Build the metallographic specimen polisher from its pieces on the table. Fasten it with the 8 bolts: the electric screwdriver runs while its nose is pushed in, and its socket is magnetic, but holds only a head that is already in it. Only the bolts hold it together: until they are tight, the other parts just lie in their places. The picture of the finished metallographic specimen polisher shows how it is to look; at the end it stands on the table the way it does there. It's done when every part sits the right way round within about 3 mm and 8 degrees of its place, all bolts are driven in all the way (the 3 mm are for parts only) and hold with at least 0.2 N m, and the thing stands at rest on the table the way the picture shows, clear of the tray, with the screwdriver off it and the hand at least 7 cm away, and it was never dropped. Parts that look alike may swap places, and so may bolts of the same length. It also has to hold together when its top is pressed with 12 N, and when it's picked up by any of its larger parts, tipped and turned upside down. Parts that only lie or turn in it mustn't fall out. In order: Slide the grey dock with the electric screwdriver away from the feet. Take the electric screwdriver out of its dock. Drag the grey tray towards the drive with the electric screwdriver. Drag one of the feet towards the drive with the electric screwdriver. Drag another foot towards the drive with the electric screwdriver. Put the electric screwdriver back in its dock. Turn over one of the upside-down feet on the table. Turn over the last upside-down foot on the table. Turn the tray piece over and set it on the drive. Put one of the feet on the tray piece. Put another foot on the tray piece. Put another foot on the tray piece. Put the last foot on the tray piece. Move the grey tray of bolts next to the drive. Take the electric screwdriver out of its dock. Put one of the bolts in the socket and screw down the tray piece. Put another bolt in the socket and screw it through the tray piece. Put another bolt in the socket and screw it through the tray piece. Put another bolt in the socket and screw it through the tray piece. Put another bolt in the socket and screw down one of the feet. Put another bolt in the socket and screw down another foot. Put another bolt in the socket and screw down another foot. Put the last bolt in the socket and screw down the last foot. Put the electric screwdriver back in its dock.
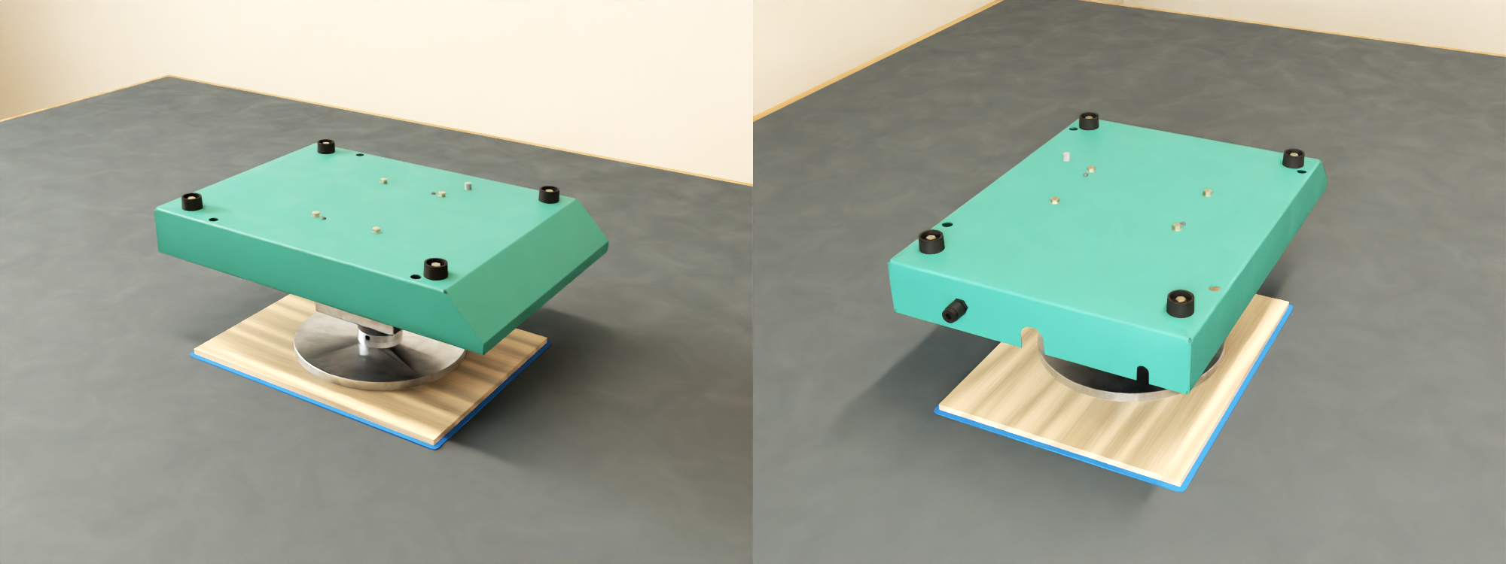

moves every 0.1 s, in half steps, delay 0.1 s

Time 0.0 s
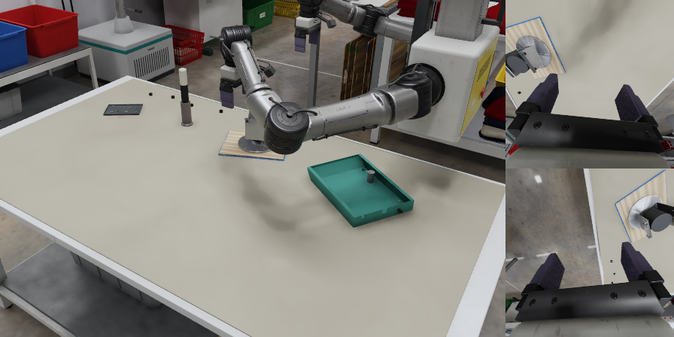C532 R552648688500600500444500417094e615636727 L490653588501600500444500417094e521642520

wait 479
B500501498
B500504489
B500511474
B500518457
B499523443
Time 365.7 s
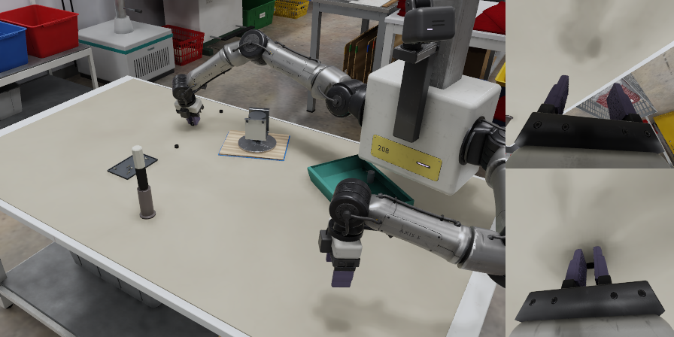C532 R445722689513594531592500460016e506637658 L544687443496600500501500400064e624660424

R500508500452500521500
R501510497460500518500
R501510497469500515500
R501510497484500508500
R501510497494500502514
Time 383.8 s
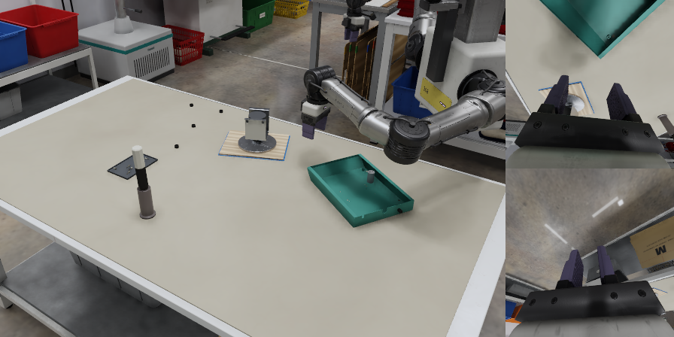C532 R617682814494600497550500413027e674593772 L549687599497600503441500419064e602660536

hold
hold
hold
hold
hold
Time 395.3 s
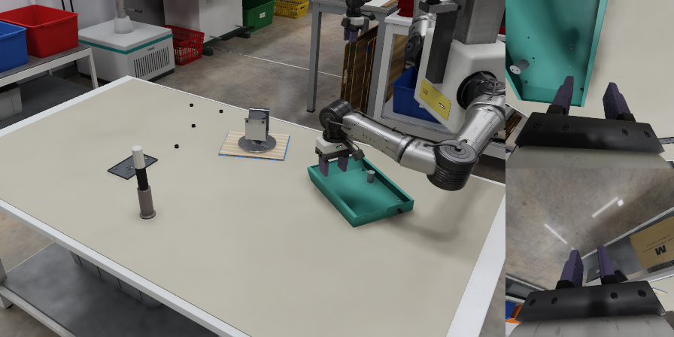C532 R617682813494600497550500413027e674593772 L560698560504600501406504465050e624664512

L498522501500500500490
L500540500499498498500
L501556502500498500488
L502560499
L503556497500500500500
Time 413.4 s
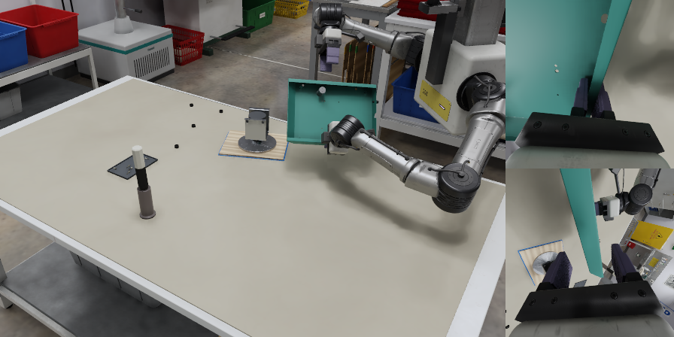C532 R564647636495576435512436424066e579639742 L563697598489564576495576435010e630682511

R497534473500500500507
R496540472
R496540470499500498500e488510479
R496534470
R495530472500500500500
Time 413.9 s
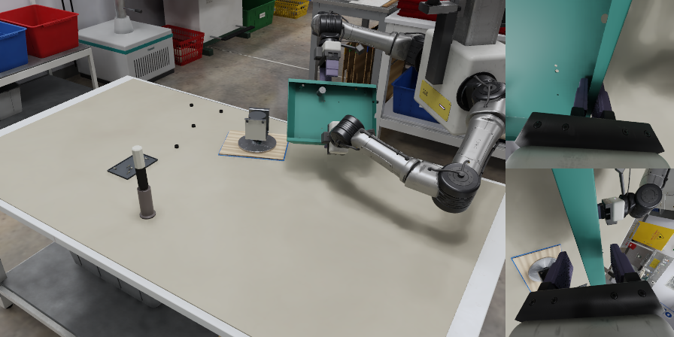C532 R564656629495576435512436424063e576642737 L563697598490564576495576435010e630681511

R495532474500500500496
R496528476
R497526478
R498522482500500500505
R498514488500500500514
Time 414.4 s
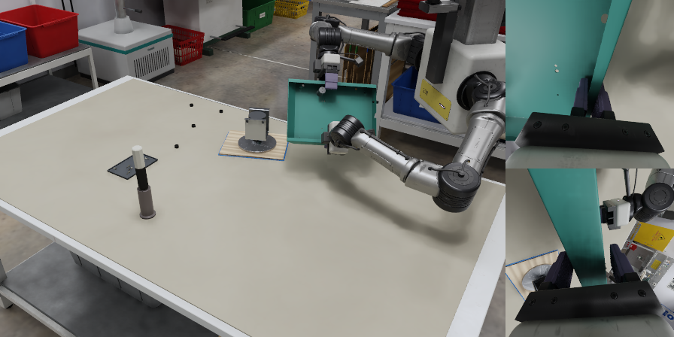C532 R563664622495576435511436424059e573645732 L563697598489564576495576435010e630681512

R498506494
hold
hold
R500498500501500502460
R500498500501500502460
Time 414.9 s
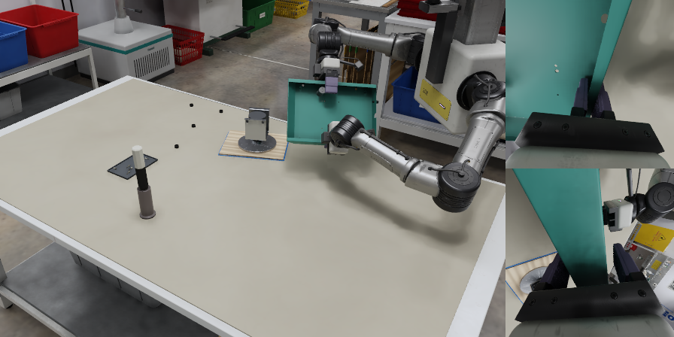C532 R563666620496576435511436424073e573646730 L563697598489564576495576435010e630681512

R500500500500500500460
R498500501500500500460
R498500501500500500460
R499500498500500500460
R499500498500500500460
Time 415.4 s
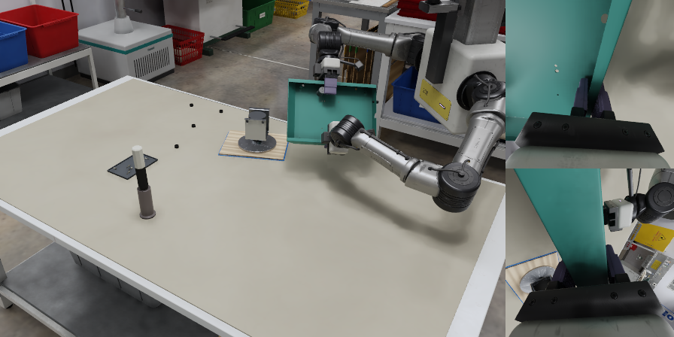C532 R563666620495576435512436424042e573646730 L563697598489564576495576435010e630681512

R500500500500500500490
R500500500500500500490 L500496500
R498500501500498500490
hold
hold
R500500500500500500500
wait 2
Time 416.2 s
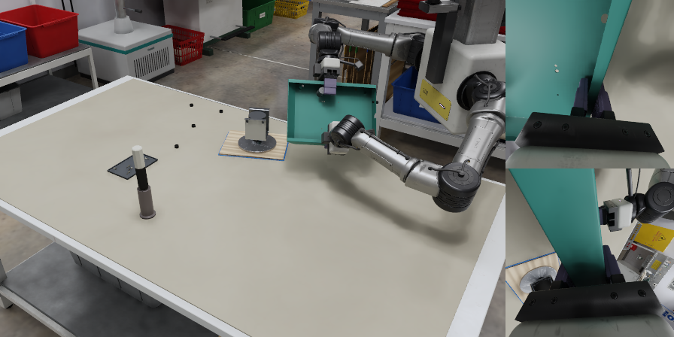C532 R563666620495576435512436424038e573646730 L564697598489565576496576435010e630681511

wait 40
L498496501502502499523
hold
hold
hold
hold
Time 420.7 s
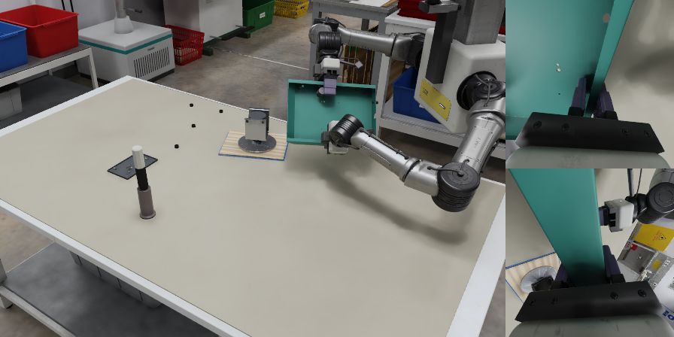C532 R563667620495576436512436424038e573646730 L563697599490565576495576435019e630681512

hold
L501500496
L500494489
L502484480
L502474470
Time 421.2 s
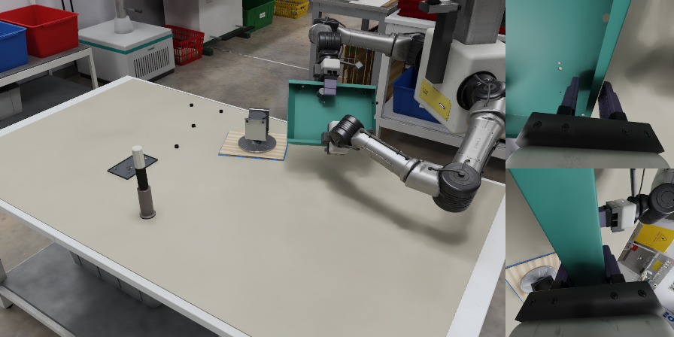C532 R563667620495577436512437423038e573646730 L564696598490564576495576435033e631681511

L504468463
L507466459
L508468463
L505476473
R499496503500502500500 L500484483
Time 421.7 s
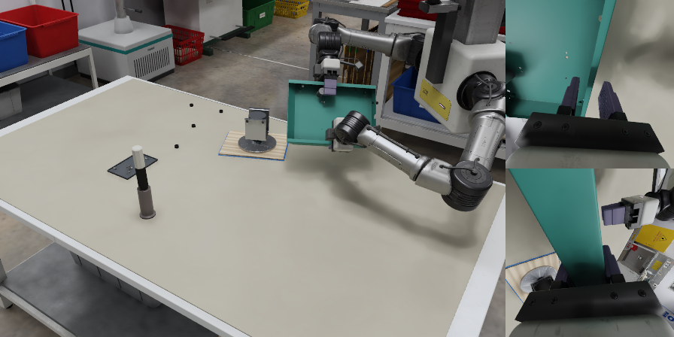C532 R563666620495577436512437423038e573646730 L565689588490564576495576435033e635677507

R498498507509504501500
R500502513522508503500
R501504521535516503500
R501506527543520502500
R502506531547524501500
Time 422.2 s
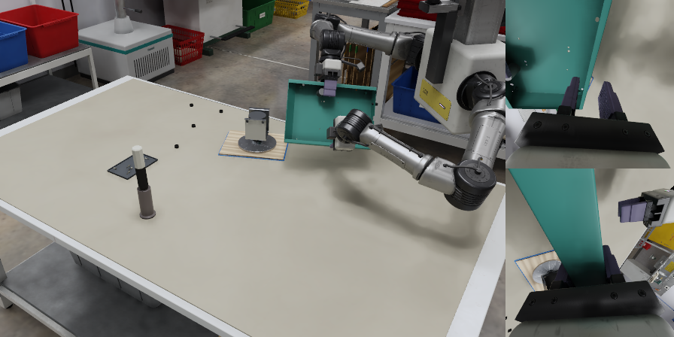C532 R563668623490586450507450414038e573640727 L565687586490564576495576435033e636676507

R502506531546528499500
R502504529546532497500e506446456
R504504528542536494500
R504504528538540493500
R504504528535542490500
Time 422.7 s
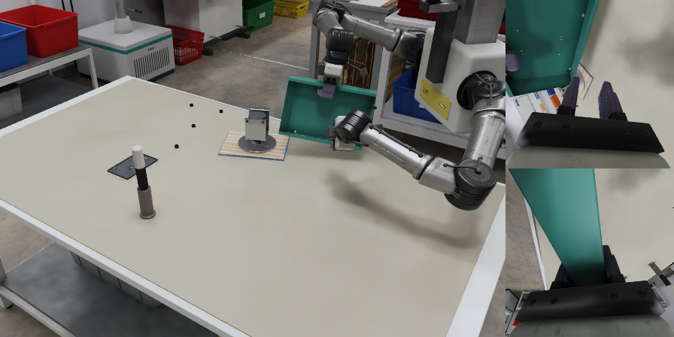C532 R563670631484599494481491402038e574626716 L565687586490564576495576435033e636676507

R505504526530546488500
R504502524525548487500
R506504523521550488500
R505504521519552487500e502494489
R505504520514552487500
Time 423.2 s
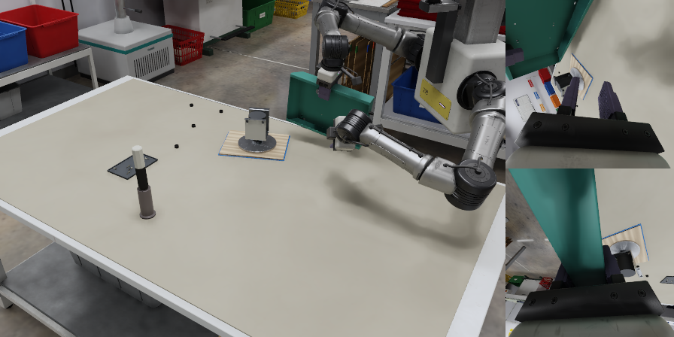C532 R565672638499597524442519420038e574623708 L565687586490564576495576435033e636676507

R503504516512554487500
R505504513509554489500
R506504511507554489500
R506502511506554487500
R506502511504554488500e501502516
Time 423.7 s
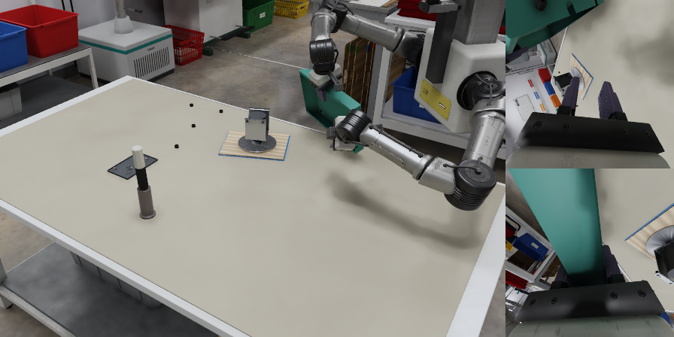C532 R566674642524593527414533460038e574624709 L565687586490564576495576435033e636676507

R505504509502554489500
R505502509502554489500
R506502511500554489500
R504500511499554490500
R503500509498554488500e506502542
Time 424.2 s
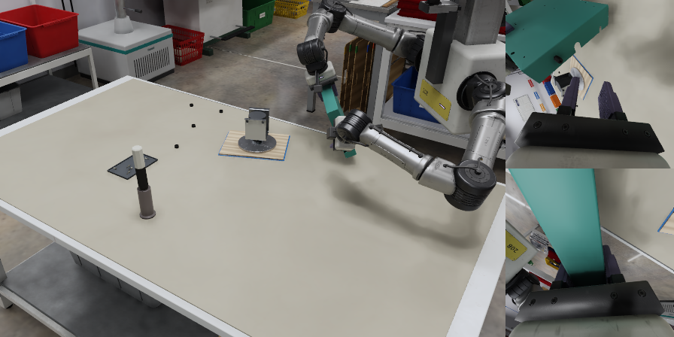C532 R568676644543590511410542508038e574626716 L565687586490564576495576435033e636676507

R503500509498554488500
R503500508496554489500
R501502508494554489500
R501502508492554488500
R498502507490554489500 L497498503498500501520
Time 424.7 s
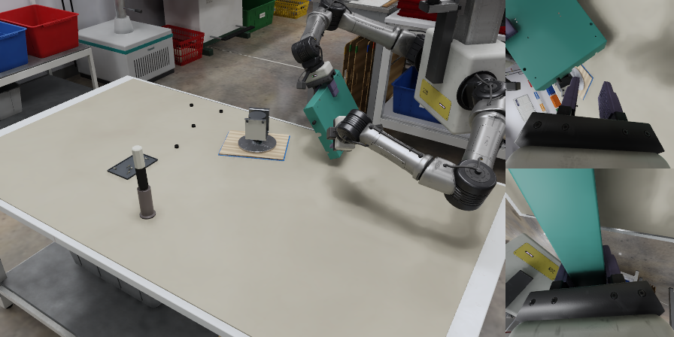C532 R569678647550585484429551549038e577628729 L565687586490564576495576435033e636676507

R498502507487552488500e520508559 L489494510492500503500
R498504507485552488500 L476490521487504505540
R497504510482552489500 L458482538481508507540
R498504511480550490500 L444478551474510509540
R496502512475548490500 L435470563468514511539e407454566
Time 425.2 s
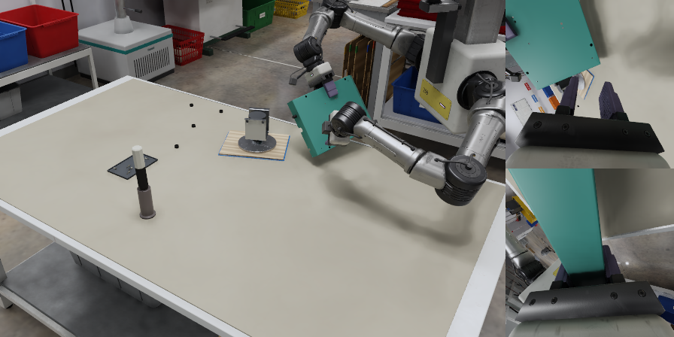C532 R569680648541577451466563570038e582631745 L561685590490570571491570429040e629674511

R496502512470546493500 L434468565465518514500
R496502514466544495500 L433468563464522517500
R498504518463540496500 L433470563464526517500
R496504520458536500500 L433470563465532516500
R496502518454534503500 L431470562465538516500
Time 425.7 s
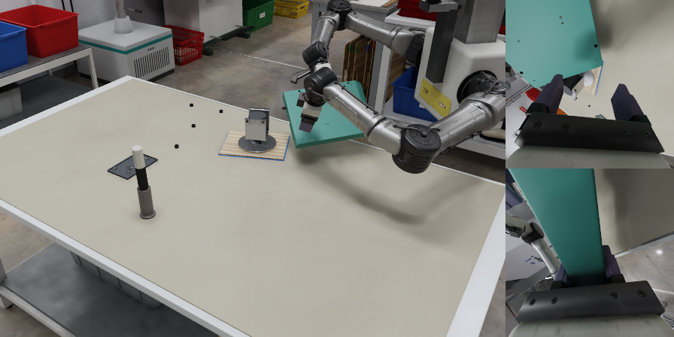C532 R569682651517557420499582558038e592639763 L543677607491588547469543415079e605661532

R497500516451530506500 L428470561467542516500
R497500516452526508500 L432470560469544515500
R497500516459518510500e539594533 L441476550476542510500
R498498513467514509500 L451480540482538508500e478460595
R498496511472512510500 L454484537484536508500
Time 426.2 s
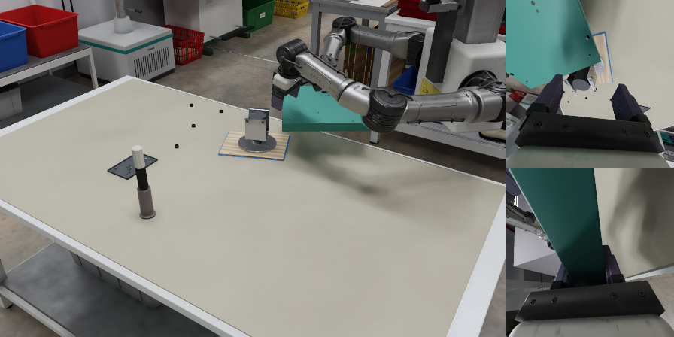C532 R568682656491520402505598520038e603661775 L526669623493597525435514425079e590648561

R499498509474510509500 L452480540484538508500
R499502509477508506500 L454484544485542505500
R500498506484506503500 L464486538489538504500
L475490526491528503500
R499494498497500503500 L484496510494514502500
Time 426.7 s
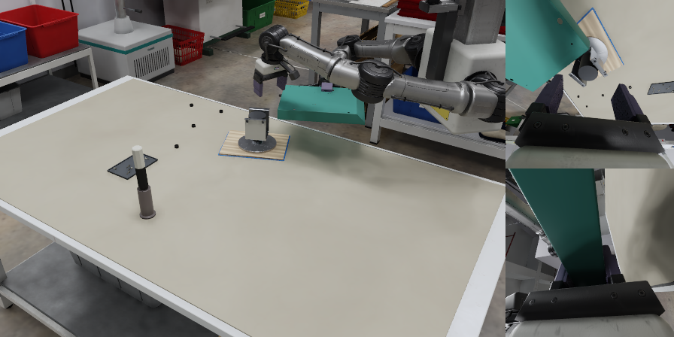C532 R568683658482500402501600500038e610680778 L515665633495599514413502451079e588639590

hold
hold
R499496498 L500500500
hold
hold
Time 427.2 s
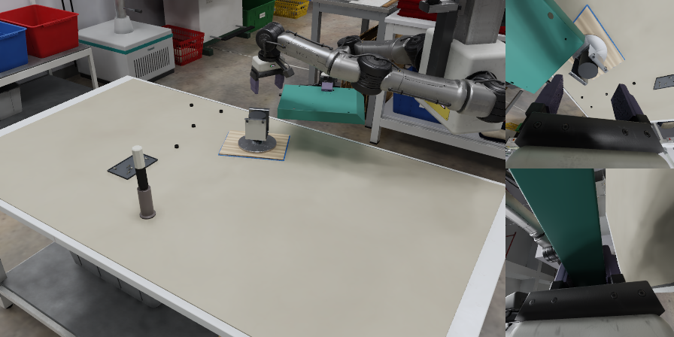C532 R568683658482500402500600500038e610680778 L513664634495599512410501456079e589637598

hold
hold
hold
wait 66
R494496500
R478496499
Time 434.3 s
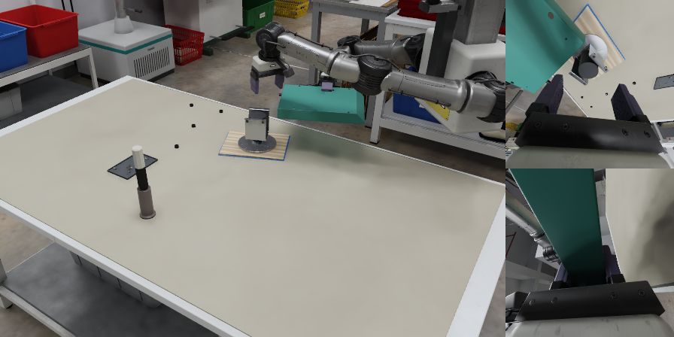C532 R568683658482500402500600500038e610680778 L513664634495599512410501456079e589638598

R460496499
R435496501
R417498504
R406498505
R405498506
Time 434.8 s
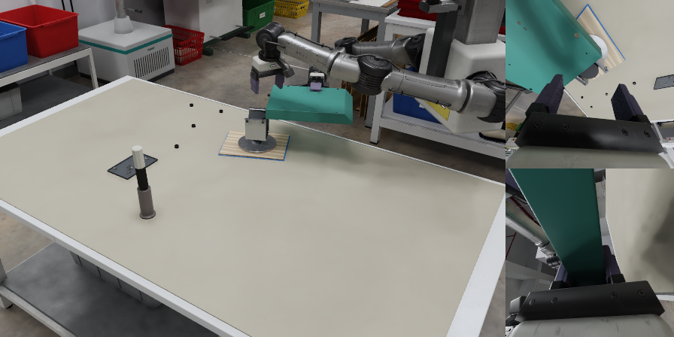C532 R555683659483500402500600500038e606680774 L513664634495599512410501456079e589638598

R401498507496504501500e462506464
R399500508
R401498507
R402498504
R404496504
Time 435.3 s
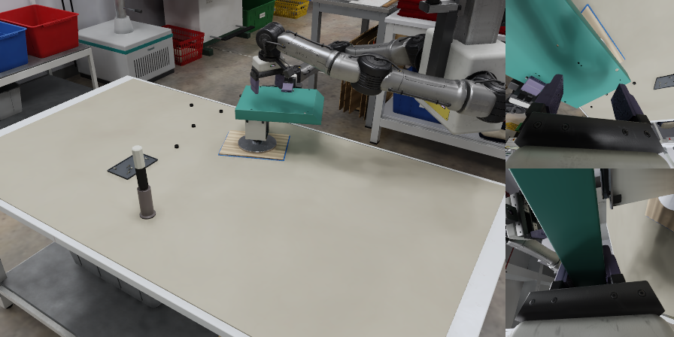C532 R529684660482500402501600500038e595681764 L513664634495599512410501456079e589638598

R414502502
R439518502
R467534503
R488544502
R498538501
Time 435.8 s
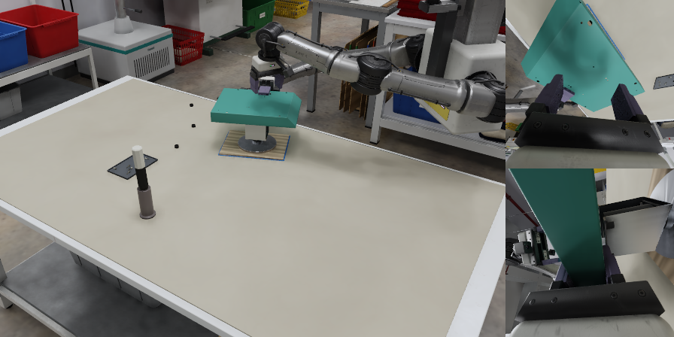C532 R511688661481500402500600500038e587684753 L513664634495599512410500456079e589638598

R499530498
R497520499
hold
hold
hold
